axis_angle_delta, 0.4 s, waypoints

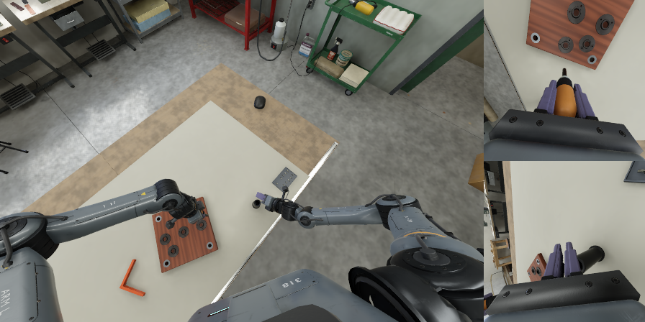R 321 -155 126, 59 40 -70, -34 -66 -67, 9. L 315 152 249, -7 -5 -100, 98 20 -8, 31. Base. Camera 213 -17 1024, 35 -11 -93, -30 -95 0

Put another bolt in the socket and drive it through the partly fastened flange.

right position: 1.4 -5.9 -1.7; rotation: 0.36 0.56 -0.74 40.4; gripper: 1.0
left position: -0.8 9.3 -1.4; rotation: -0.58 0.82 -0.03 2.3; gripper: 0.0
